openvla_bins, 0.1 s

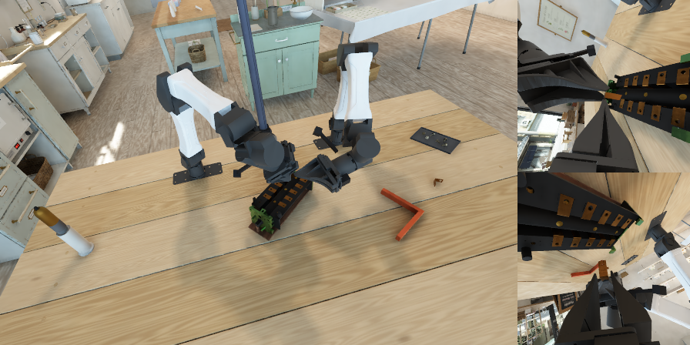R 81 9 728, 76 23 60, -10 -88 47, 23. L 115 3 728, -89 46 3, 25 43 87, 0. Camera 682, -11 -70 -70

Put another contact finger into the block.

128 128 128 128 128 128 68 128 128 128 128 128 128 0
